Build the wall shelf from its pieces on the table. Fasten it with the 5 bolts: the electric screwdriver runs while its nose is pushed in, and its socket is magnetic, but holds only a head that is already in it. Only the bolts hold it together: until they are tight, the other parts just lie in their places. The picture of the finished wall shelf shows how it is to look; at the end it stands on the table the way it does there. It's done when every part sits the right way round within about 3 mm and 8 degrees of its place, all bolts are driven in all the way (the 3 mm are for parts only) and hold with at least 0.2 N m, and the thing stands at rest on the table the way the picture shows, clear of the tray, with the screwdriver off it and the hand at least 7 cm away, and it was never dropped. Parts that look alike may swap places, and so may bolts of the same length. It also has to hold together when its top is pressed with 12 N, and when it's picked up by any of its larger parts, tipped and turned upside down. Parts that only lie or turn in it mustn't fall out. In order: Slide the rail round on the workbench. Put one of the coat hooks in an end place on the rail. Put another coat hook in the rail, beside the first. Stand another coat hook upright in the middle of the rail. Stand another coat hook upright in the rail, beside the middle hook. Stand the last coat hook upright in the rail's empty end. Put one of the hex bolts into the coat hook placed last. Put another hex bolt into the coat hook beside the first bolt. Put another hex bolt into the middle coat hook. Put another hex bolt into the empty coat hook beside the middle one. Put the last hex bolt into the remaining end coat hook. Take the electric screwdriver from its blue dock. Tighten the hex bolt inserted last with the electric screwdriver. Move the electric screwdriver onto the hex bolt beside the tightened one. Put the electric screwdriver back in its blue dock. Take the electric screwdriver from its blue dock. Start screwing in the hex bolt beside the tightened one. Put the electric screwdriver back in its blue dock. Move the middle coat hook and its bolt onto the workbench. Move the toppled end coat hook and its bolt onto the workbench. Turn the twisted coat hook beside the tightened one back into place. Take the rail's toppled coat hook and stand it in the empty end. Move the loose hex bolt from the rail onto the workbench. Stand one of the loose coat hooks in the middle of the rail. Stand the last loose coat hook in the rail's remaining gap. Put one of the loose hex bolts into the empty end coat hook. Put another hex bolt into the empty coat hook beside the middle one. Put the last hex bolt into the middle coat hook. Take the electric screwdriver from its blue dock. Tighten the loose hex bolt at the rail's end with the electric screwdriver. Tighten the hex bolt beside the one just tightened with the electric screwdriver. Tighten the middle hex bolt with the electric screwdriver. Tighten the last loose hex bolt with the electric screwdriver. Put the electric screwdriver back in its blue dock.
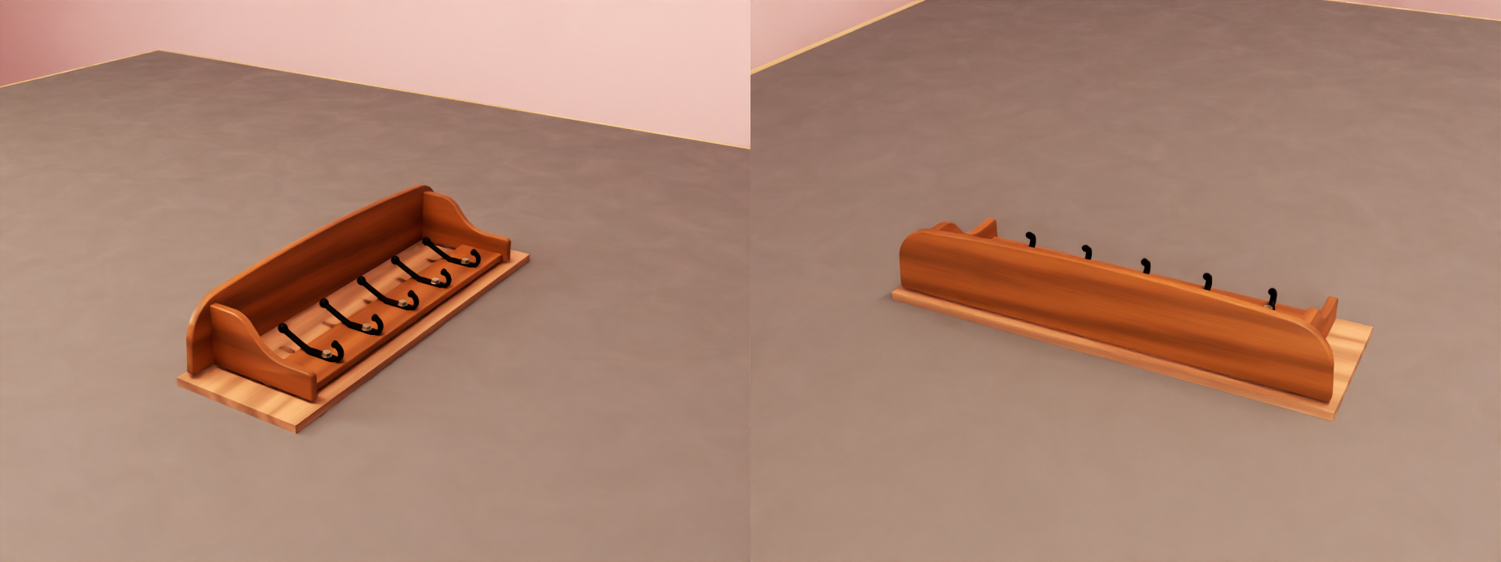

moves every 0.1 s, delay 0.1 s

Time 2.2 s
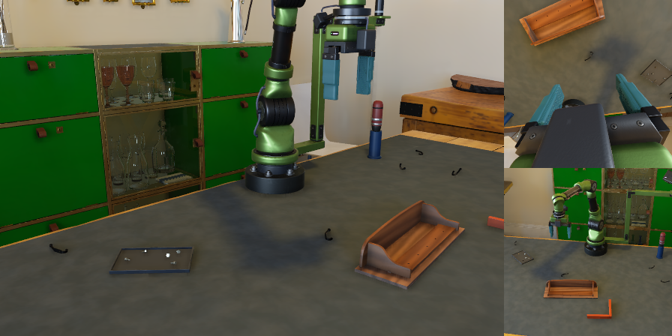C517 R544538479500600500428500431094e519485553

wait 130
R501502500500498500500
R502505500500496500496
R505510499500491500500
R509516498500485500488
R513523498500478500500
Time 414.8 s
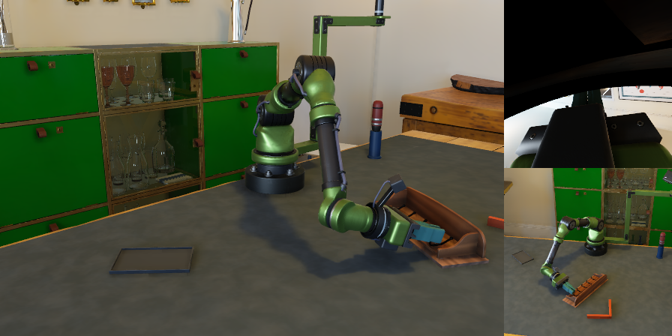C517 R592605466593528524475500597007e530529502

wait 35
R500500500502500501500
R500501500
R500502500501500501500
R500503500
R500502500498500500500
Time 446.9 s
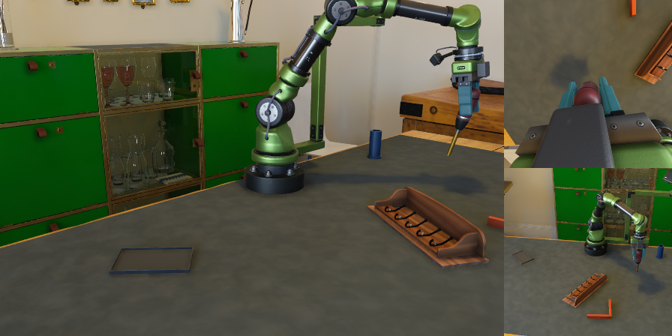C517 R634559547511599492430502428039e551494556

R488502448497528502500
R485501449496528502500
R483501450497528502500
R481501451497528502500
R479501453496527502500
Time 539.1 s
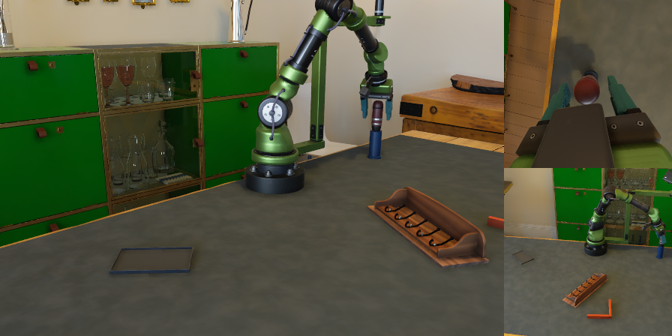C517 R599579645516593534591500458068e549491569

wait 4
R500500500500500500491
R501501502
R503504505500499500484
R503506506
R503506506500500500460
R502504504500500500460
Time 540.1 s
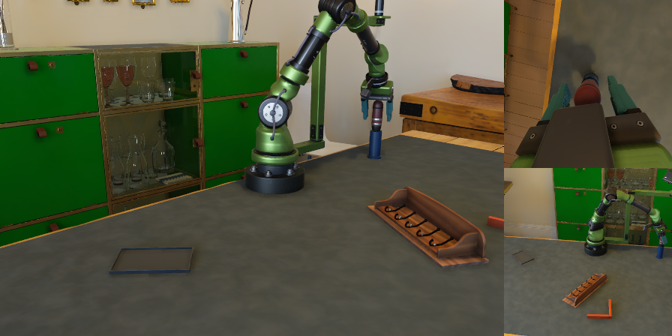C517 R600581647516593534591500458067e551493570

R501501501500500500460
R500500500500500500460
R500500500500500500490
R500500500500500500490
R500500500500500500490
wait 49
R500499500
R500496500
R500492500
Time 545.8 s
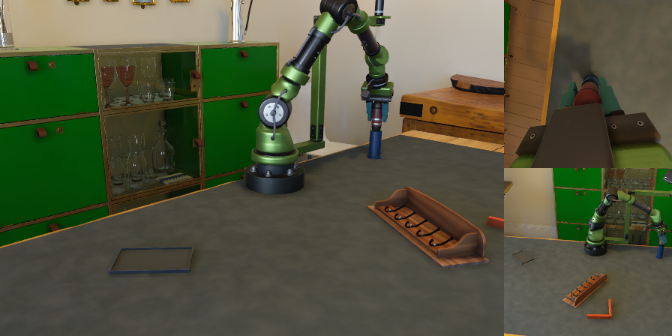C517 R601581648516593534591500458039e552493571

R500486500
R500479500
R500472500
R501468500
R502466499500501500500
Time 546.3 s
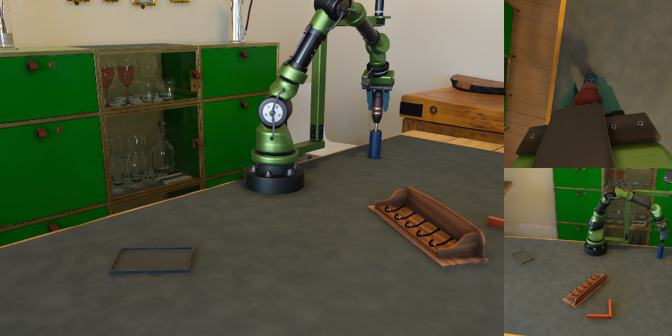C517 R601571648516593534591500458039e548491570

R504466496500503501500
R507470490500506502500
R512477483499511502500
R517484476499516503500
R522490468499520504500
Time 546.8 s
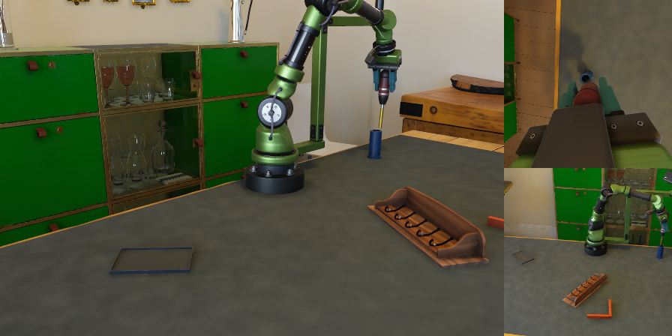C517 R605555642517594531585502447039e542488570

R526497460499524505500
R526501454499528506500
R525503450499530506500
R524503448498530506500
R522503447498530505500
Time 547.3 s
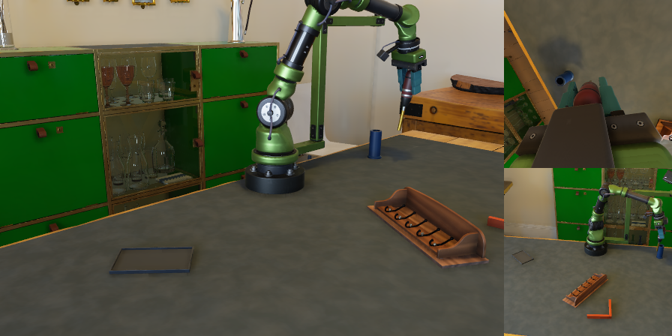C517 R619555618520596519547508412039e542488567

R518504446498530505500
R514504445499531505500
R511504444499531504500
R508503443498531504500
R505503442498531504500
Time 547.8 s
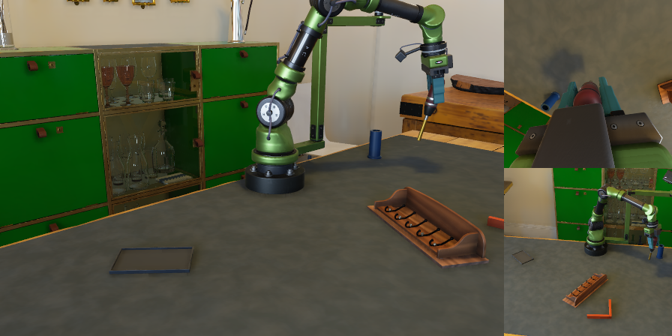C517 R628557587518598505489507401039e544489564

R503503443498531504500
R500503444497531503500
R496503444497531503500
R493502444498531503500
R490502445498531503500
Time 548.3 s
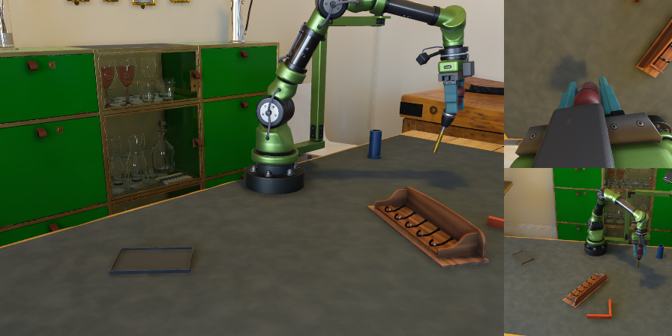C517 R629559555510599492434501425039e546491560

R487502447497530502500
R485501449496530502500
R483501450496530502500
R481500452496529502500
R479500454496529502500
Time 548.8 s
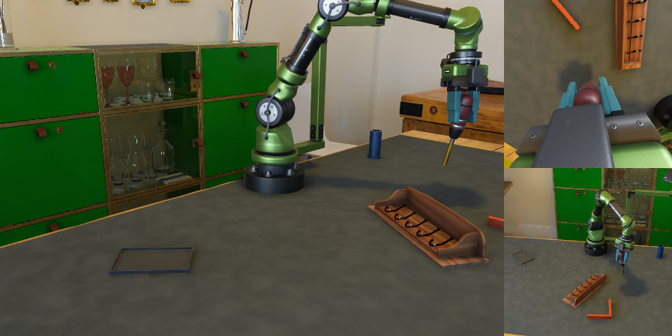C517 R622560529500599484405495470039e547492555

R478500456495529502500
R477500458495528501500
R474500459495527501500
R473500461495527502500
R472501463495527502500
